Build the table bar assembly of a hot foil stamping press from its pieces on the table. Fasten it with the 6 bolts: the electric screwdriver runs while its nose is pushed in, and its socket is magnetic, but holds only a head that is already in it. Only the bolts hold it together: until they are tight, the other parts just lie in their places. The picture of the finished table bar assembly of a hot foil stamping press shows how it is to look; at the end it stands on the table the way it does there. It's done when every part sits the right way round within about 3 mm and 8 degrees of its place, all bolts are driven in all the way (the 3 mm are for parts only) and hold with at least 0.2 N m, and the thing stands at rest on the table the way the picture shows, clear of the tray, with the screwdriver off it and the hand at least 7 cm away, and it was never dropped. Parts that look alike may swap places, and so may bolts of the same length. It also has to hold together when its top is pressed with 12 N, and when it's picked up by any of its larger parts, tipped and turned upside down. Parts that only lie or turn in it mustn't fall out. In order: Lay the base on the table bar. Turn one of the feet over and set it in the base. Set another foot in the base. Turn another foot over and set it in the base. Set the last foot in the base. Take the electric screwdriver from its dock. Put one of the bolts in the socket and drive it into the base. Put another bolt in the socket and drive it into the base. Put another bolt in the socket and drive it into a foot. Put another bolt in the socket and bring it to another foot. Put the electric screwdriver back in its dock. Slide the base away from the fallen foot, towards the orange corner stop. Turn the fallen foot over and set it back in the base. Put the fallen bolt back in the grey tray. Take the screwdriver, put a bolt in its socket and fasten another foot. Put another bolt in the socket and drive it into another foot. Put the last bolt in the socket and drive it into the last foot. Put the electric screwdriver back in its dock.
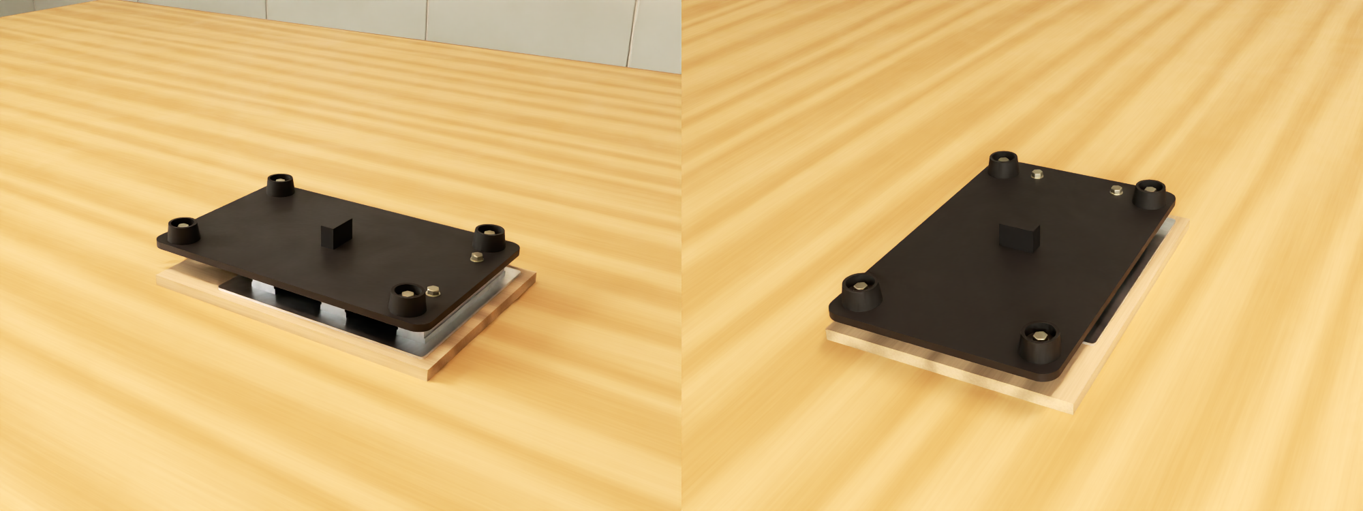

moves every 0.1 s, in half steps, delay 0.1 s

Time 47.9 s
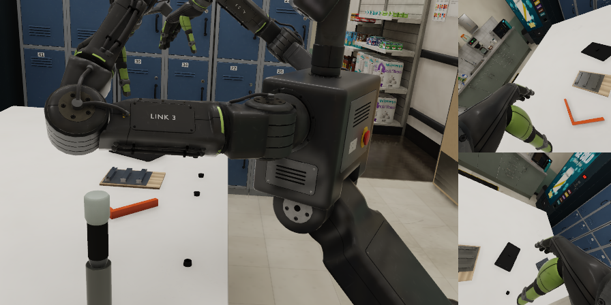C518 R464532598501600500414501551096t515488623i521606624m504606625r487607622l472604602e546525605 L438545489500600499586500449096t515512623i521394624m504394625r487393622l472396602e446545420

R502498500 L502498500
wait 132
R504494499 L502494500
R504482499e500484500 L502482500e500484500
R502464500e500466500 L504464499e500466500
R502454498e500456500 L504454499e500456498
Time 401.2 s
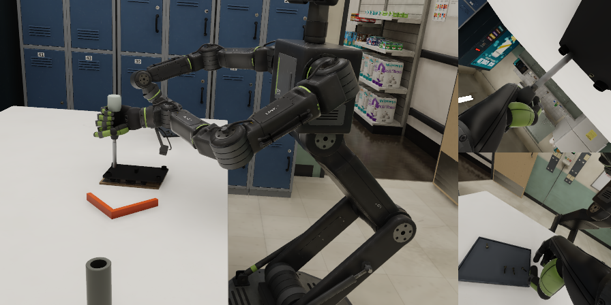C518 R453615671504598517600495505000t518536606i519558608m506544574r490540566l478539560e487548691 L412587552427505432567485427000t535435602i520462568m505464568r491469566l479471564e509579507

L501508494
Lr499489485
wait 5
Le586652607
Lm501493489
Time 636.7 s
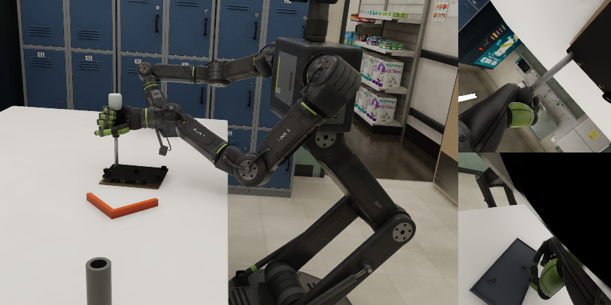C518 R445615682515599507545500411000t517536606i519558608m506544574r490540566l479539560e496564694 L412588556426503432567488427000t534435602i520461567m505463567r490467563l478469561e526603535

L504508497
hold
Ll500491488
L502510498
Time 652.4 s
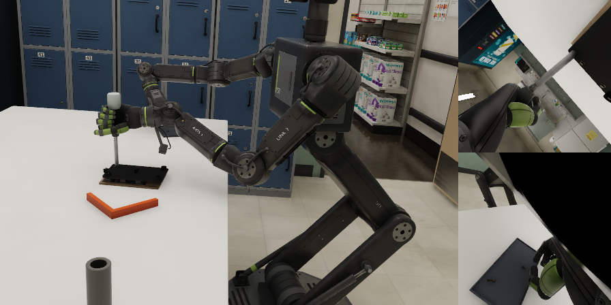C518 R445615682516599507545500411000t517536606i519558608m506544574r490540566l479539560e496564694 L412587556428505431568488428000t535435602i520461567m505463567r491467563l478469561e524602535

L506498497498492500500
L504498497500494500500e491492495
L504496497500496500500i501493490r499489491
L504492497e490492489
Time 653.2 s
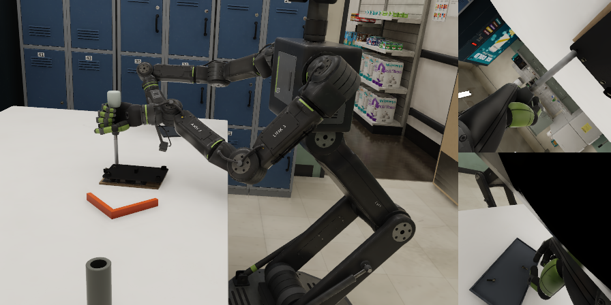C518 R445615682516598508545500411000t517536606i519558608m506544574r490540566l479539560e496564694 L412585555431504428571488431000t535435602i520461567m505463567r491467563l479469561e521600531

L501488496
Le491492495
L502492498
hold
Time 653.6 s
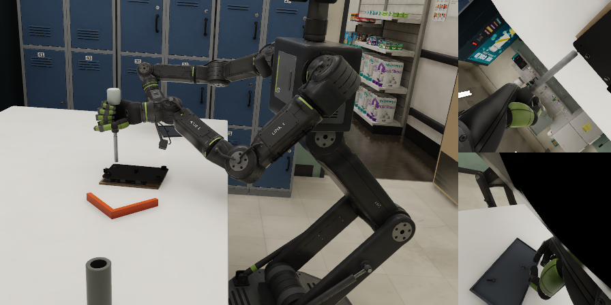C518 R445615682516598507545500411000t517536606i519558608m506544574r490540566l479539560e496564694 L412584555431504428571488431000t534435602i520461567m505463567r490467563l478469561e519598529

hold
hold
Li501493489l500491489
Lr499489490
hold
hold
hold
hold
Li502493489
hold
Lt499498499
Lm501494491
Ll500492488
hold
hold
Lr500489490
Li501493490
Lm500494491
hold
Lr499489490
Li500493489
hold
hold
Lr498489490
Lt500498499m500494491
hold
hold
hold
Li501493489
Lt499498498
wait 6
Ll501491488
hold
Li502493490r499489490
Lm499494490
hold
Lt499498499
Ll500492488
Lm500494491
Li501493489
hold
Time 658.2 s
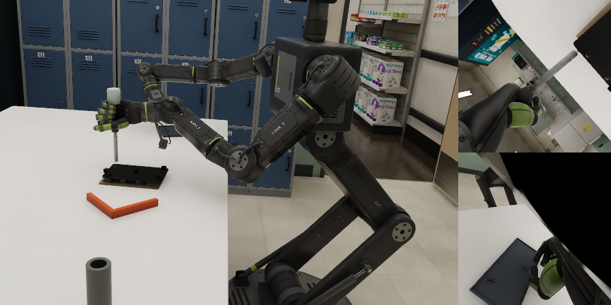C518 R445615682516599507545500411000t517536606i519558608m506544574r490540566l479539560e496564694 L412584555431504428571488431000t535435602i520461567m506463567r491467563l479469561e519597528

hold
Lm501494491
hold
Lr500489491
Li500493490
Lt499497500
hold
hold
Lr499489490
Lt499497497m500494491
hold
Li501493489r498489490
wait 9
Lt500498498i502493489
L502492500
L504478497
L505462489502498500500
L510458468502494500500
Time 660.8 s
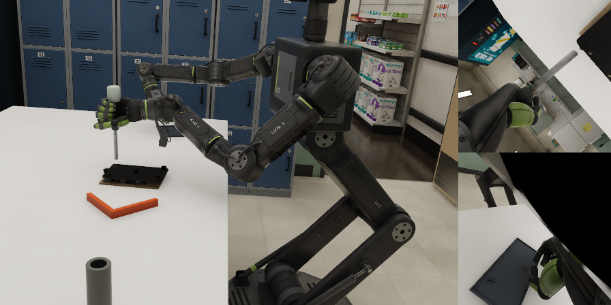C518 R445615682516598507545500411000t517536606i519558608m506544574r490540566l479539560e496564694 L412581555431504428572488431000t535435602i521461567m506463567r491467563l479469561e519597528

L516460445502492500500r499489491
L523466424502490500500i501493489e500490443
L528472411502488498500t499498498e502486427
L527474407502488498500
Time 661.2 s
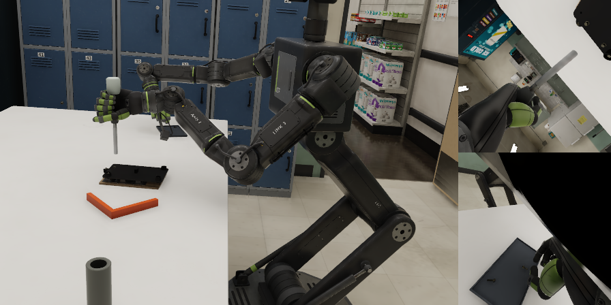C518 R445615682516598507545500411000t517536606i519558608m506544574r490540566l479539560e496564694 L416574542436504423576488436000t535435601i521461567m506463567r491467563l479469561e518595521

L525472408500486500500m499494491e519502461
L523476410500486500500t499498499i500493490r499489490
L523476410502486500500
L527474407502486500500
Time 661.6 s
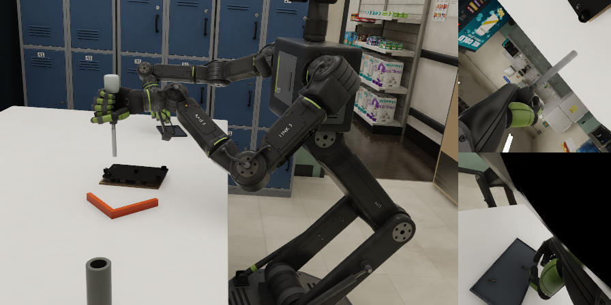C518 R445615682516599507545500411000t517536606i519558608m506544574r490540566l479539560e496564694 L421569521443504418582488443000t535434601i520461567m505463567r491467563l479469561e522595510

L529472409500488500500
L527474409500488500500t499498499m500494491
L523478408502486500500
L523478406502486500500m501494491
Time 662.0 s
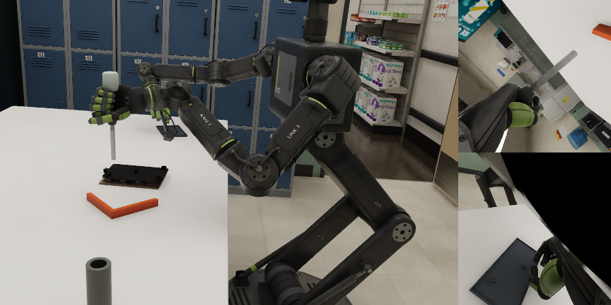C518 R445615682516599507545500411000t517536606i519558608m506544574r490540566l479539560e496564694 L427564501451504413587488451000t535435601i520461567m505463567r491467563l478469561e526593499

L527478405502486500500t499498499
L529480405502486500500
L529484407502486500500i501493489
L529486409500488500500
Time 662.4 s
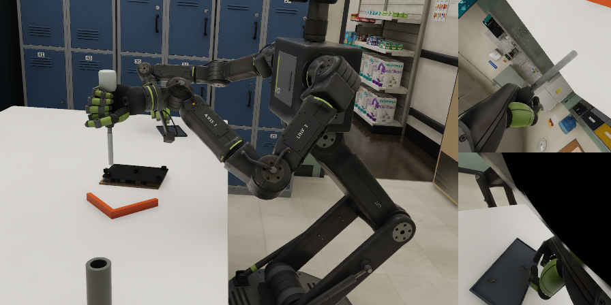C518 R445615682516599507545500411000t517536606i519558608m506544574r490540566l479539560e496564694 L433560477462505408592488462000t534435602i520461567m506463567r491467563l479469561e533590488

L527488409500488500500t499498499
L523488408502486500500
L521488408502486500500
L521488408502488500500
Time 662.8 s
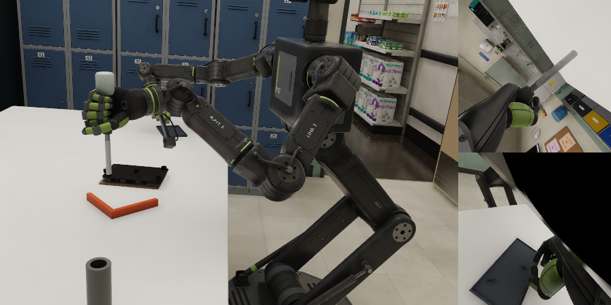C518 R445615682516599507545500411000t517536606i519558608m506544574r490540566l479539560e496564694 L437558460470504405595488470000t534435602i520461567m506463567r491467563l479469561e537587482

L525492408502488500500
L527494409500488502500
L529496409500488500500i502493490
L529494409502488500500t500497499
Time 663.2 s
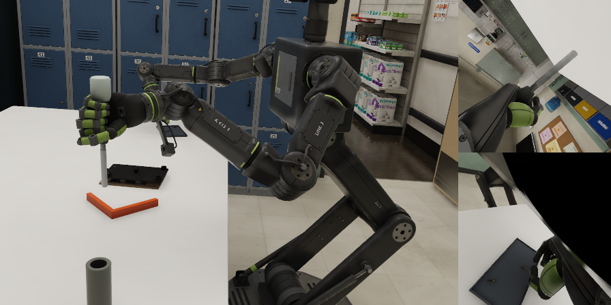C518 R445615682516599507545500411000t517536606i519558608m506544574r490540566l479539560e496564694 L442557439479504402597488479000t534435602i520461567m506463567r491467563l479469561e542584477

L532492411502486502500
L530492413500486500500
L528492413500488500500
L528492411502488500500
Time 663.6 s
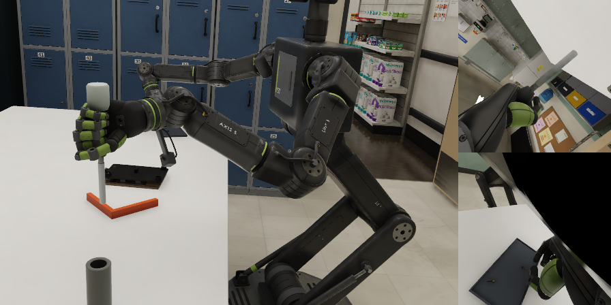C518 R445615682516599508545500411000t517536606i519558608m506544574r490540566l479539560e496564694 L448556419489504401599488489000t535435602i521461567m506463567r491467563l479469561e545580472

L530494411502488500500i501493490
L528492413502488502500
L525492418500488502500t499497498m500493491
L522498428500490500500i500493489
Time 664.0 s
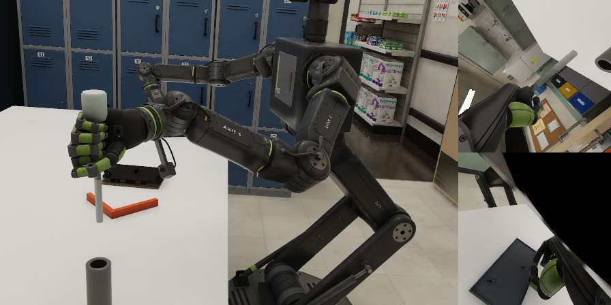C518 R445615682515599508545500411000t517536606i519558608m506544574r490540566l479539560e496564694 L454556399499504400599489498000t535435602i521461567m506463567r491467563l479469561e546575469

L520506443502492500500
L514512460
L511514476500498500500
L507508491
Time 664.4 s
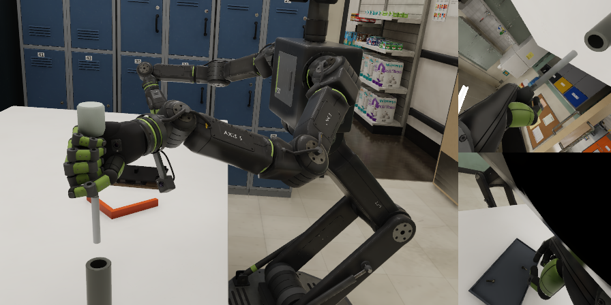C518 R445615682515598508545500411000t517536606i519558608m506544574r490540566l479539560e496564694 L458558387504504400599489504000t535435602i520461567m506462567r491467563l479469561e544572468

L502500500t499497497
hold
Lm499494491
hold
L502496502t499498499
Li501493489
hold
Lm500494491
Lt499498499
hold
Lm501494491
L502500502
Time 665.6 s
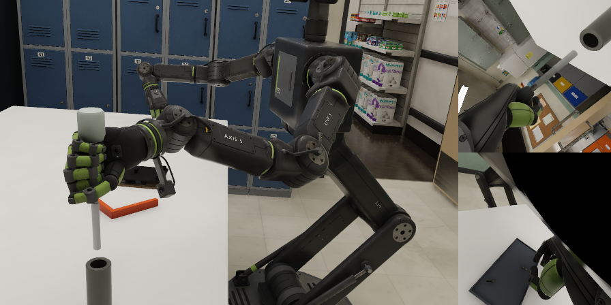C518 R445615682516598508545500411000t517536606i519558608m506544574r490540566l479539560e496564694 L458559386504504400599488504000t535434602i520461567m505463567r491467563l479469561e544572468

L504516499
L504532499
L502538500i502493489
L502540502t499499499
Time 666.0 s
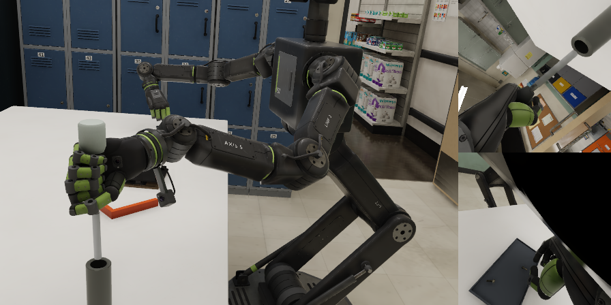C518 R445615682515598508545500411000t517536606i519558608m506544574r490540566l479539560e496564694 L458564386504504400599488504000t535434602i520461567m506463567r491467563l479469561e545574469

L504546501
L505554503
L503556506
L501554504i501493490m500494491
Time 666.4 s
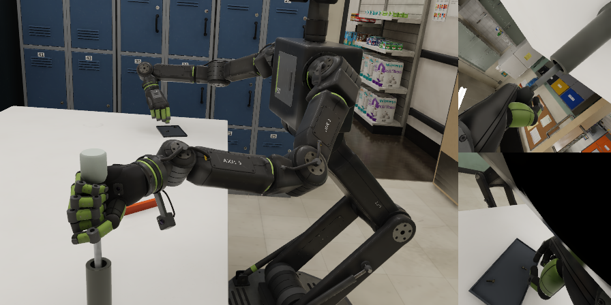C518 R445615682515598508545500411000t517536606i519558608m506544574r490540566l479539560e496564694 L459578386504504400599489504000t535435602i521461567m506463567r491467563l479469561e545580472

L500542502
L504526501t499498499
L503510504
L502500502
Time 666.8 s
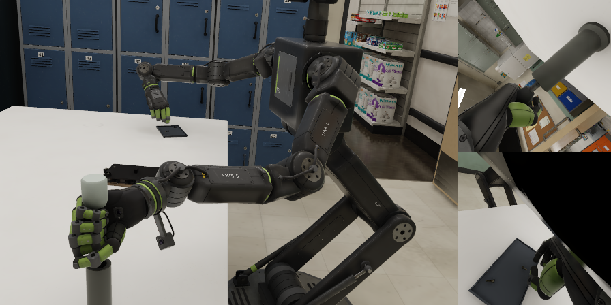C518 R445615682516598508545500411000t517536606i519558608m506544574r490540566l479539560e496564694 L459585386504504400599489504000t535435602i521461567m506463567r491467563l479469561e545582474

Li500493490
hold
L502496502m499494491
L502500502l500492489
L502504500
L502508500
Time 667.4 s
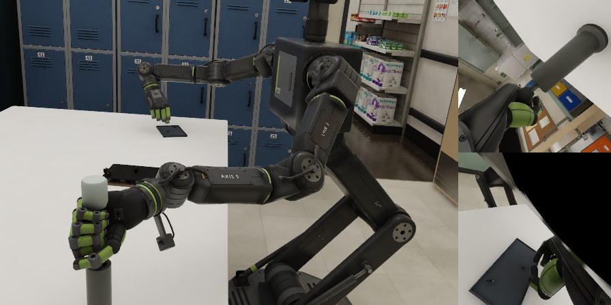C518 R445615682516598508545500411000t517536606i519558608m506544574r490540566l479539560e496564694 L459585386504504400599488504000t534435602i520461567m505463567r491467563l478469561e544583474

L502508502
L502510502m500494491
L502508502t499497498
L500508500i501493489
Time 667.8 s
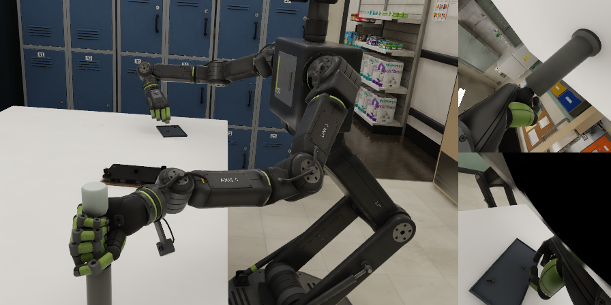C518 R445615682516598508545500411000t517536606i519558608m506544574r490540566l479539560e496564694 L459588386504504400599489504000t534435602i520461567m505463567r491467563l478469561e544583475

L500508500
L500506500m501494491
L502508500
L502494500
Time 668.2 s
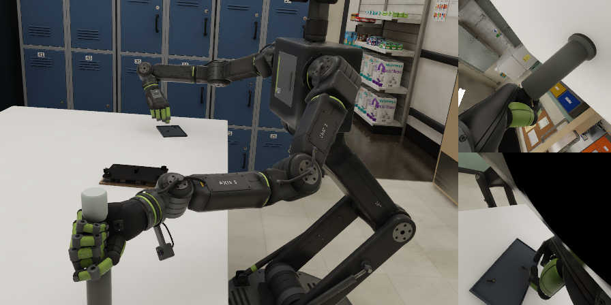C518 R445615682515599508545500411000t517536606i519558608m506544574r490540566l479539560e496564694 L458590386504504400599489504000t534435602i520461567m505463567r491467563l478469561e544584476

hold
Li502493490
hold
hold
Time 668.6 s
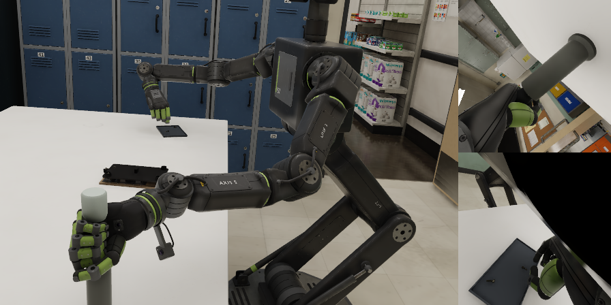C518 R445615682516598508545500411000t517536606i519558608m506544574r490540566l479539560e496564694 L458590386504504400599488504000t534435602i520461567m506463567r491467563l478469561e544584476

Lt499498499
Lm500494491
L500496500
L498498500i501493490
L498500498
L497500496
L501500496
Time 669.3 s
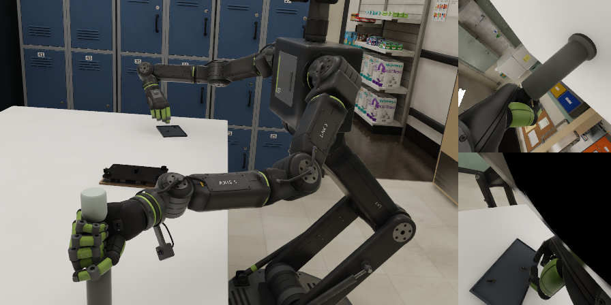C518 R445615682515599508545500411000t517536606i519558608m506544574r490540566l479539560e496564694 L458590386504504400599488503000t535435602i521461567m506463567r491467563l478469561e543584476

L505500495i500493490
hold
L508500499
L506500501m499494491
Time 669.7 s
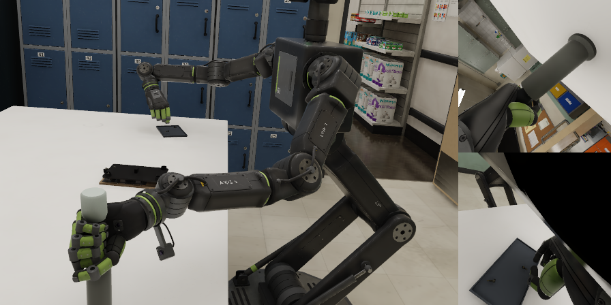C518 R445615682516598508545500411000t517536606i519558608m506544574r490540566l479539560e495564694 L458590386503504400599488503000t534435602i520461567m506463567r491467563l478469561e544583475

L503498504
L499496504
L494496503
L496496499m500494491
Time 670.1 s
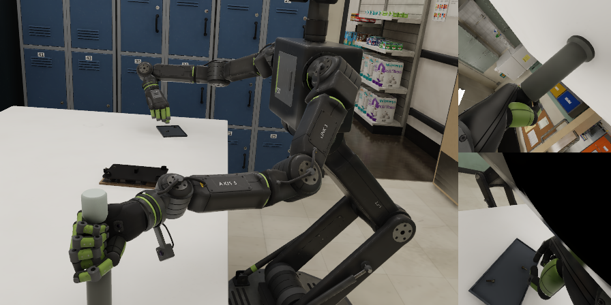C518 R445615682515599508545500411000t517536606i519558608m506544574r490540566l479539560e496564694 L458590386504504400599488504000t534435602i520461567m505463567r491467563l478469561e543584476

L495498495
L499498492i501493489
L505500491
Lr498489491l500491488
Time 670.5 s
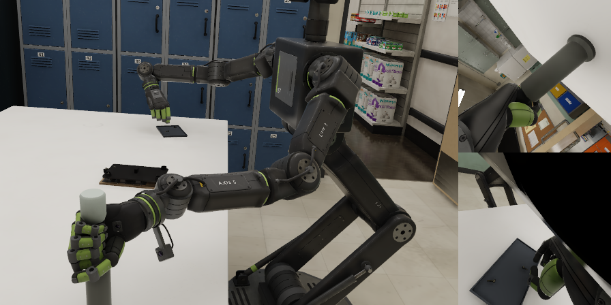C518 R445615682515599507545500411000t517536606i519558608m506544574r490540566l479539560e495564694 L458590386503504400599488503000t534435602i520461567m505463567r491467563l478469561e543583476

Lm501494491
L505498493t500498498
Lr499489491
Li502493490
hold
L505500493
L505502493
Lt499498499i501493490m500494491l501491488
hold
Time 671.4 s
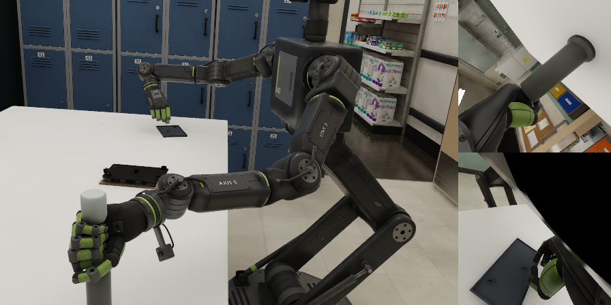C518 R445615682516599507545500411000t517536606i519558608m506544574r490540566l479539560e496564694 L458590386503505400599489503000t535435601i521461567m506463567r491467563l479469561e543583476

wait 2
L505502491498498500500t499500500i500498498m500499498r500496496l499496496
Lt499505505i500502507m500500502r500496497
Lt498520517i500499533m500499518r500499507l500498500
Lt490548524i501473554m499474547r498488537l501497518
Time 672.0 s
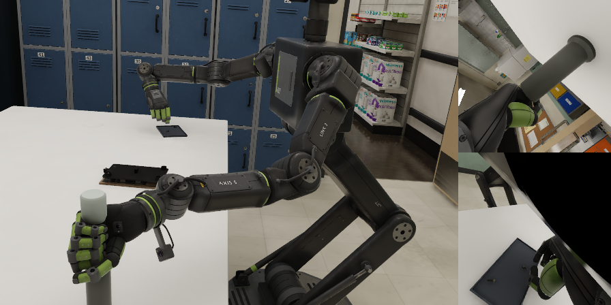C518 R445615682516599507545500411000t517536606i519558608m506544574r490540566l479539560e495564694 L458590386503505400599489503000t535437603i520462569m506463569r491468565l478469563e543583476

Lt489559516i502437548m499444552r497456555l497475542
Lt486545505i501438521m499436533r495436545l493438539
Lt490528497i499465500m500465509r497447518l492436519
Lt491517496i499488496m500483499r502473501l497456496
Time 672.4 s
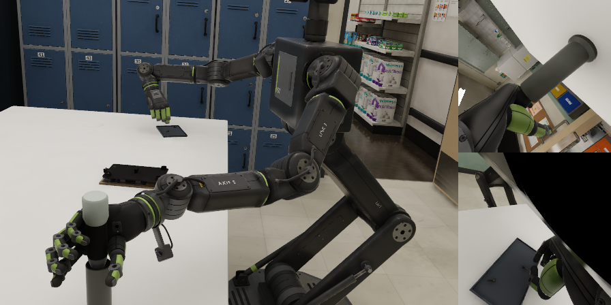C518 R445615682516599507545500411000t517536606i519558608m506544574r490540566l479539560e496564694 L458590386504505400599489503072t523496627i522407628m504412626r486427621l474441607e543584476

Lt495510497i500493498m500492499r501487498l501486495
Lr501491499l502493496
L505504495r500494499
L505504507
